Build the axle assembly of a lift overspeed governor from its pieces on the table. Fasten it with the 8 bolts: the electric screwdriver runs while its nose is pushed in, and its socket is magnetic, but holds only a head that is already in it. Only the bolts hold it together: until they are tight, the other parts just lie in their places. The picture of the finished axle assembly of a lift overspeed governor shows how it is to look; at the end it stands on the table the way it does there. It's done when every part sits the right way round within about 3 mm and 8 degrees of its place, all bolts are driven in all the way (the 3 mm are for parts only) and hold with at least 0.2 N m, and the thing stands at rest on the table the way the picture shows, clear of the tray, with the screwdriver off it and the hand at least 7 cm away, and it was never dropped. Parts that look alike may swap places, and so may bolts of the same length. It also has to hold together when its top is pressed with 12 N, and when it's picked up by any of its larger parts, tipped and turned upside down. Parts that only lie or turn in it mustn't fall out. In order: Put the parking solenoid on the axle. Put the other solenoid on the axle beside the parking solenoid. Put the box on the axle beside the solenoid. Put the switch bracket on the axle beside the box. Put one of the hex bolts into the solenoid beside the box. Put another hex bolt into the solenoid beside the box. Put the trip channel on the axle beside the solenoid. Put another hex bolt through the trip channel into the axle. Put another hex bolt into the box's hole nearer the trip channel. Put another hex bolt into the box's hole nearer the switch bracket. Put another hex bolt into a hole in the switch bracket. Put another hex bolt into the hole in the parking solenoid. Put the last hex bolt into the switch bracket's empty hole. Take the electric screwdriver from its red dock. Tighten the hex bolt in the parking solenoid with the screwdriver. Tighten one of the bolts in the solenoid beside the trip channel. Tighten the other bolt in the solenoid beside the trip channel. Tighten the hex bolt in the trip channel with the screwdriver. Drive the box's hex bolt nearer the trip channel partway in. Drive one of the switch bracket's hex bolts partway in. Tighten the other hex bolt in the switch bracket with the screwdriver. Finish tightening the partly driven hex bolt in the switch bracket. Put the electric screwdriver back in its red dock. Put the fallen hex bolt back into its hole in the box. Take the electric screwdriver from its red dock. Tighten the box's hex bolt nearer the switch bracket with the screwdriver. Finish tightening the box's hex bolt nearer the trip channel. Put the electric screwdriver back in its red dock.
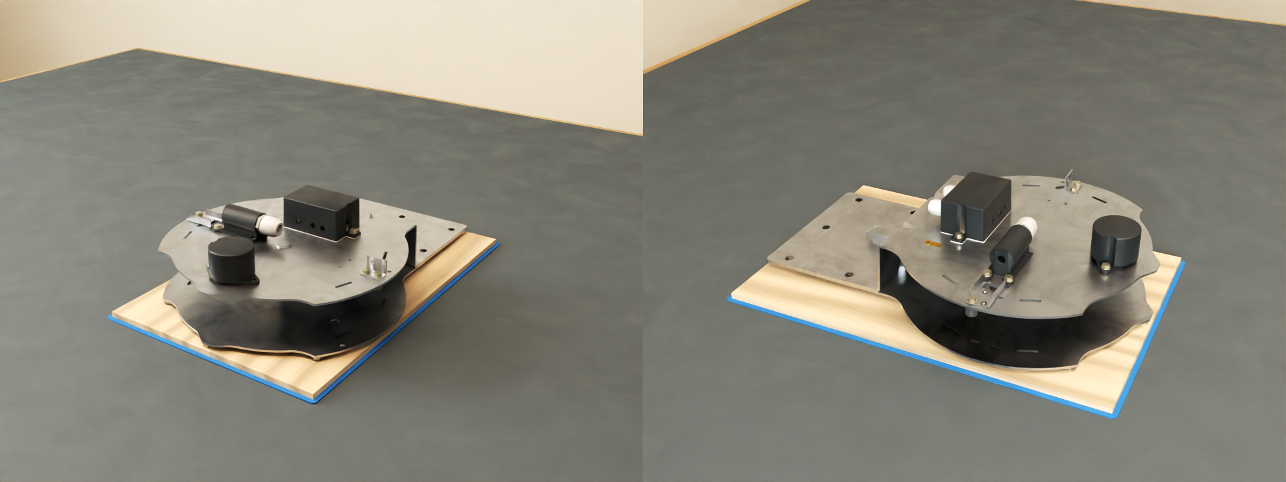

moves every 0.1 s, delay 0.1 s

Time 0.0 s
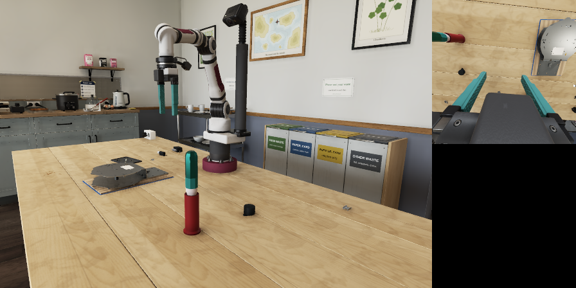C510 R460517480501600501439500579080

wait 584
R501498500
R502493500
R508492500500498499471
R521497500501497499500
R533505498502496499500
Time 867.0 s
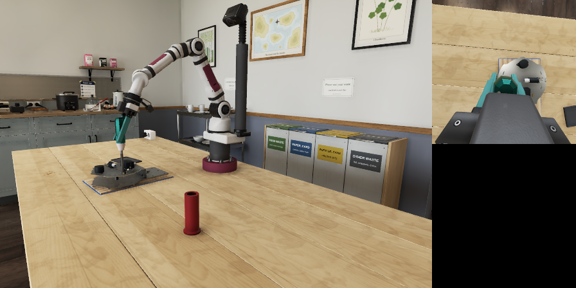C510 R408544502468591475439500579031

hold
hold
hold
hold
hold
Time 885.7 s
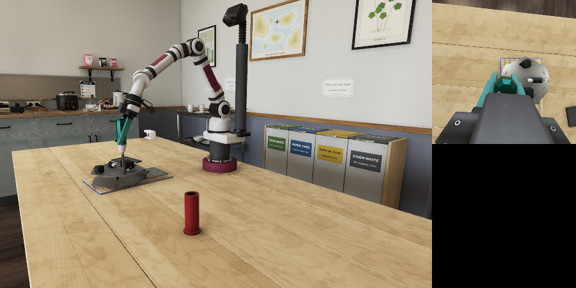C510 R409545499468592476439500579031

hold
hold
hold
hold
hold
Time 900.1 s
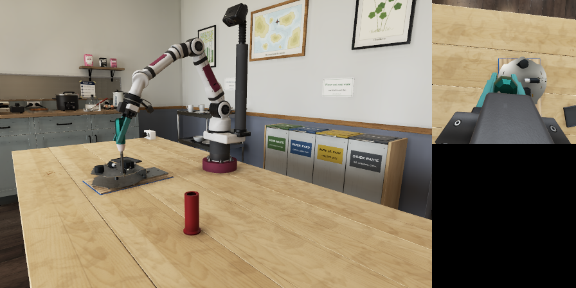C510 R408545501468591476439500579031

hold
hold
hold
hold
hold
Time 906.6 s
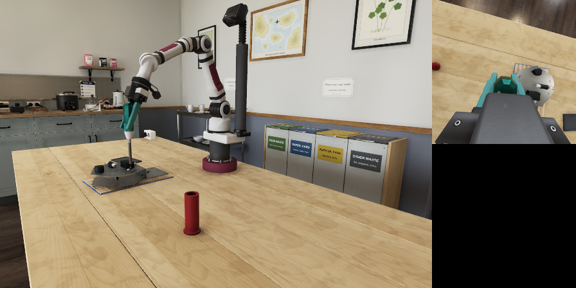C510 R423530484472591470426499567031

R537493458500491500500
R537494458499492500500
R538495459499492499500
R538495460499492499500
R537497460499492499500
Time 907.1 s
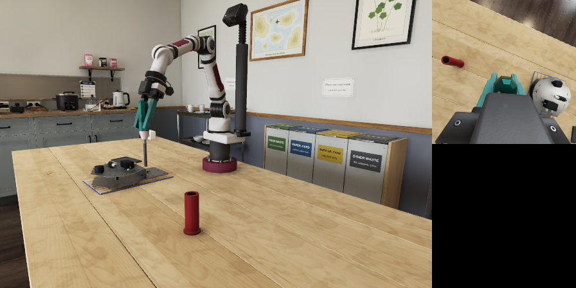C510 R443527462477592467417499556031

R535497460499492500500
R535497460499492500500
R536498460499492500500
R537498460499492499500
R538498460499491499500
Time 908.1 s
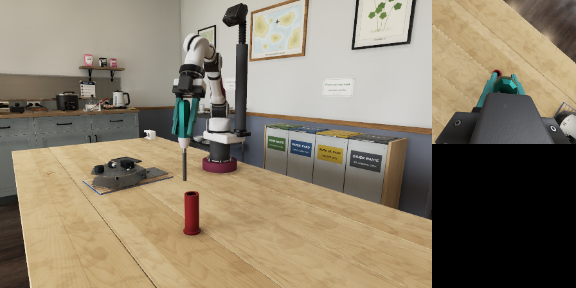C510 R481525422488591461404499528031

R510511489499494500500
R504509495
R501505499
hold
hold
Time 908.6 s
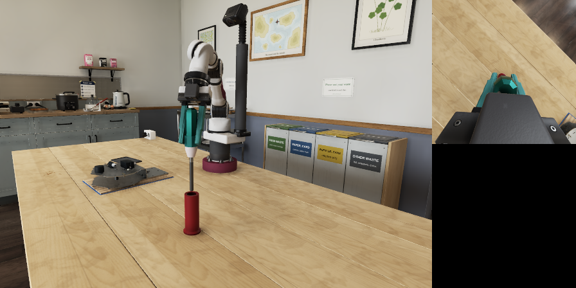C510 R485530418491591460402500522031

R500499500
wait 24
R500500500
R500505500
R500512500
R500521499
R500529500
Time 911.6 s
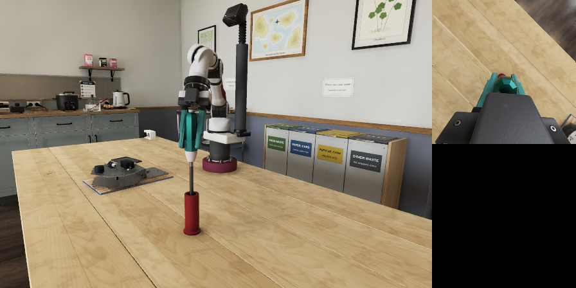C510 R484534418491591460402500521031

R500534501
R500534501
R500532501
R500528501
R500520501
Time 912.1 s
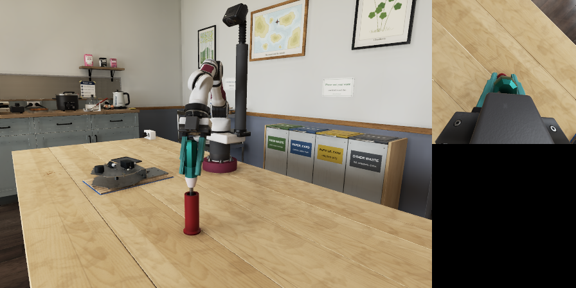C510 R484550418491591460402500522031

R500513501
R500508501
R500504500
hold
hold
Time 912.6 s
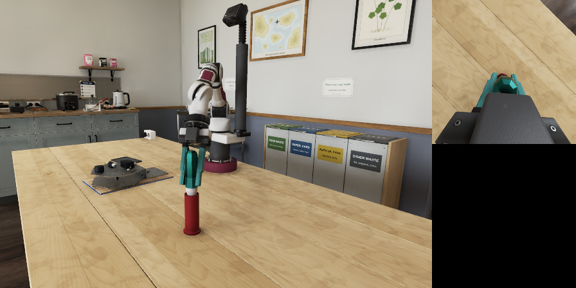C510 R485557418491591460402500522031

hold
hold
hold
hold
R499501501501500500519
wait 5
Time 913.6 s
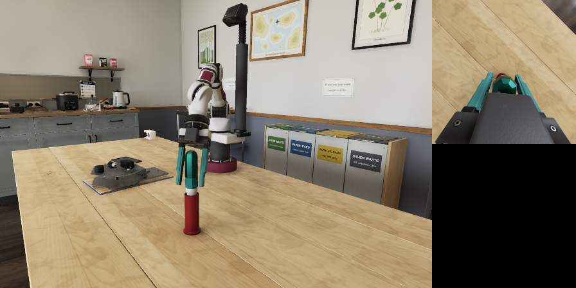C510 R484557418491591460402500522050

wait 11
R500497500
R501492499
R501482499
R501471499
R501461500
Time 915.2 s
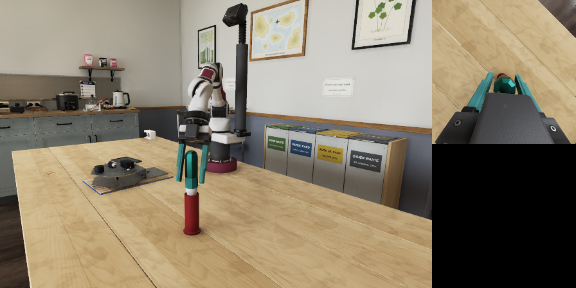C510 R485554418491591460402500522050

R501456501
R501458500
R500468500
R500478499
R500487499
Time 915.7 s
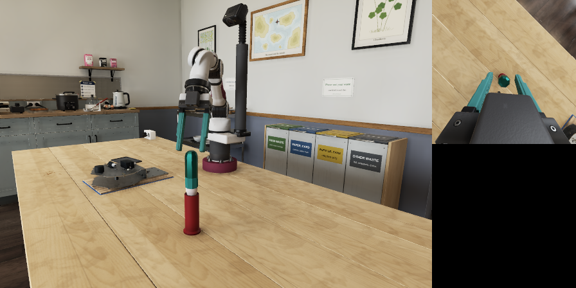C510 R485533418491591460402500522050

R500494499
hold
hold
hold
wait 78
R500498501500502499500
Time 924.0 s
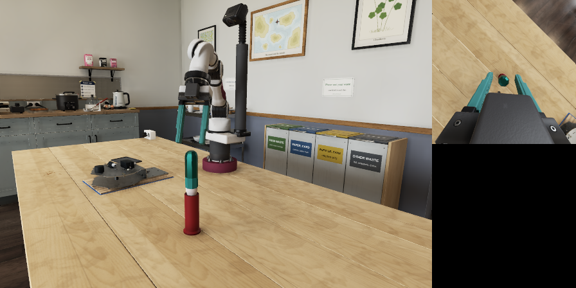C510 R485529418491591460402500522050

R499494502500504499500
R496492508500510497500
R492492517501518494500
R486495527501525491464
R481498537501529490500
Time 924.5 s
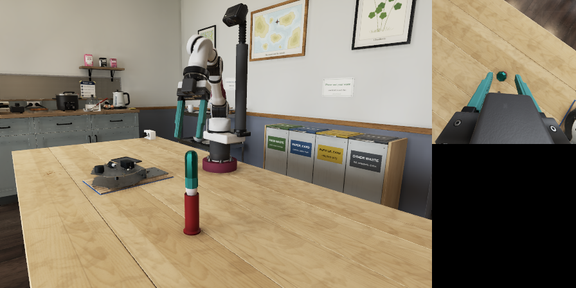C510 R483526422489592463409506541050

R479502543501531490500
R477505546502531490500
R477507547502531490500
R477508548501530490500
R477509547501530491500
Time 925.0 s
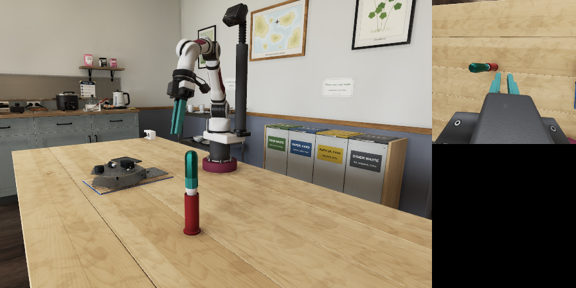C510 R471528444488594469447520582014

R476509547502530492500
R476510546502530492500
R475512546501531491500
R474513544501532492500
R472513543501532492500
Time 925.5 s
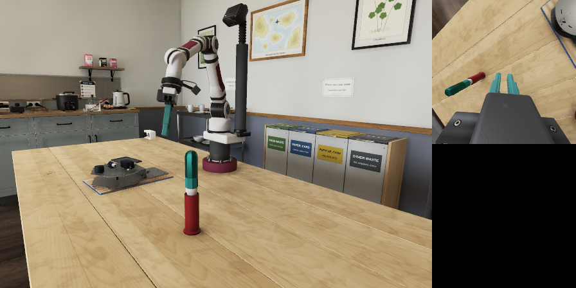C510 R457533468488596476502524597014

R471514541501533492500
R470516539501533492500
R470518538501533493500
R468518537501533493500
R467518534501533493500
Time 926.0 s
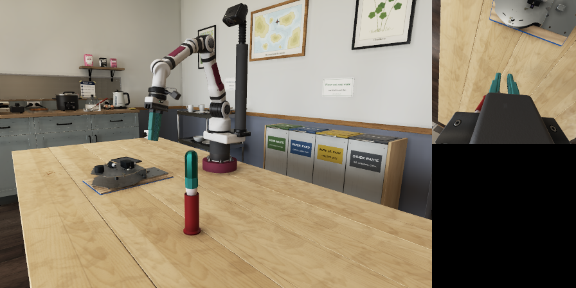C510 R441541489490598482559520578014

R467520531501533494500
R466522529501534495500
R465524528501534494500
R465526526500533494500
R466528524500533495500
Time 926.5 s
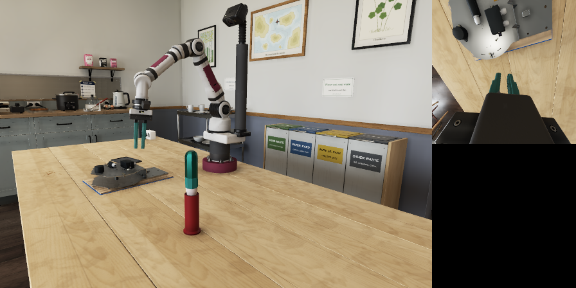C510 R422552505494599488595509529014

R468530522501533496500
R472532518501532496500
R479531513501527497500
R488527507500519498500
R495521503500511499500
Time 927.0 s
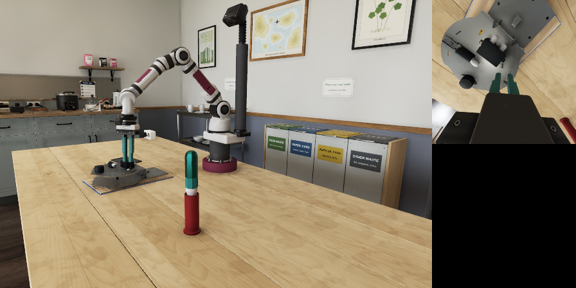C510 R408568515498600491597500475014

R497514501
R498508499
hold
hold
hold
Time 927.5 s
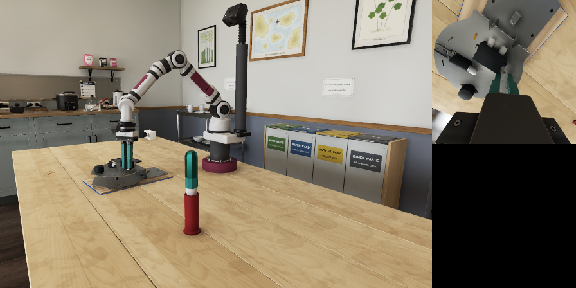C510 R407574515498600491595500469014

hold
hold
hold
hold
R500500500500501500500
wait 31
R500502501
R500505501500499500500
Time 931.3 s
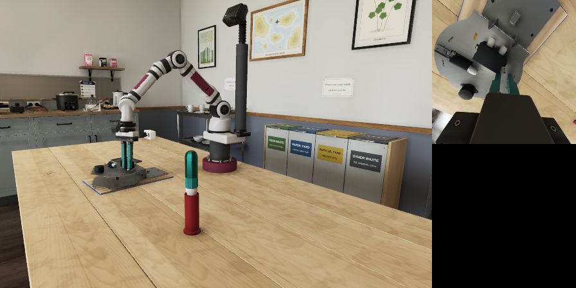C510 R407574516497600491595500468014

R500506500
R500505500
hold
R500501500
R500500500500500500495
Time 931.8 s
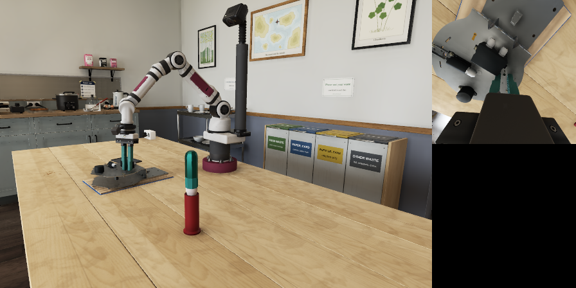C510 R407576516498600491595500469014

hold
R500500500500500500495
R500500500500500500497
hold
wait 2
R500500500500500500497
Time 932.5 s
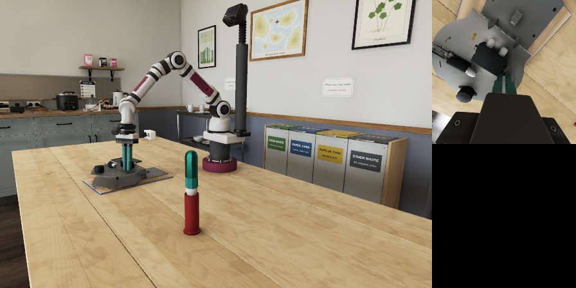C510 R407576516498600491595500469006

hold
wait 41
R500497500
R500493500
R500491500501496500500
R500492500503490499500
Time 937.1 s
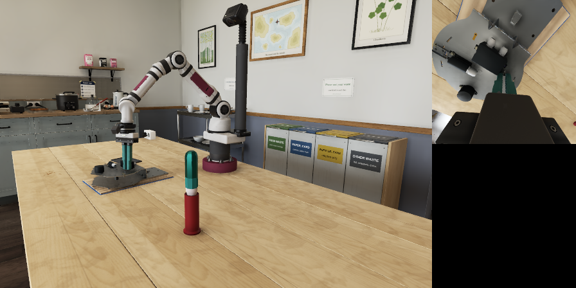C510 R407575516498600491595500469006

R500493500506483498500
R500492500508477497500
R500491500509472496500
R501491501510469495500
R500491501510468494500
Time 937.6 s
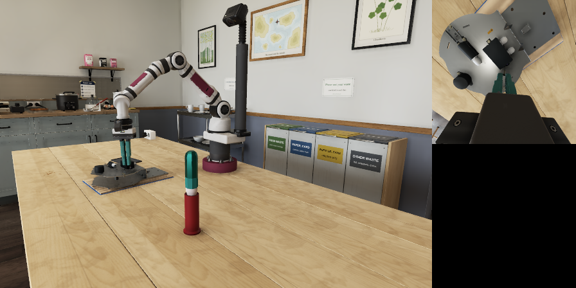C510 R408570515503600502600497503006

R500492501510468494500
R500492501510469493500
R501492502511469492500
R501493502511469492500
R500494502511469492500
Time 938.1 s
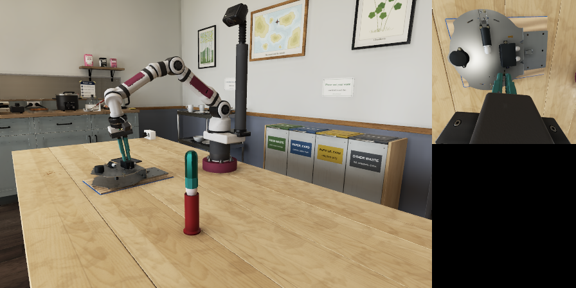C510 R408566515508597524581480556006

R500494502511469491500
R501495502511469490500
R501495502512470489500
R501496501513471489500
R501497501513471489500
